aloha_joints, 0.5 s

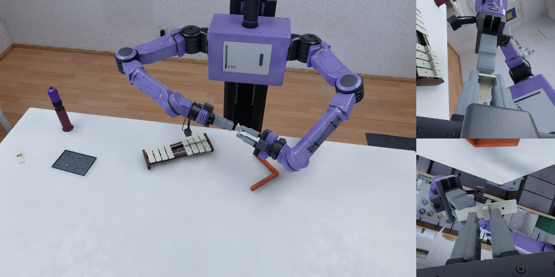R joints 86 58 89 112 136 45 69, 470 -29 180, 0 94 -34, -87 -17 -47, 18. L joints 93 34 64 75 47 -94 -32, 498 20 179, -42 -90 8, -50 30 81, 20. Torso joints 629. Base. Camera 1371 49 1040, -69 -12 -72, -16 99 -1
[1.625, 0.586, 1.125, 1.317, 0.820, -1.635, -0.554, 0.22, 1.495, 1.013, 1.562, 1.948, 2.377, 0.794, 1.201, 0.19, 0.629, 0.000, 0.000, 0.000]

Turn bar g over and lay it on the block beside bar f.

[1.625, 0.586, 1.125, 1.319, 0.820, -1.634, -0.555, 0.13, 1.490, 0.955, 1.545, 1.938, 2.370, 0.738, 1.241, 0.19, 0.630, 0.000, 0.000, 0.000]
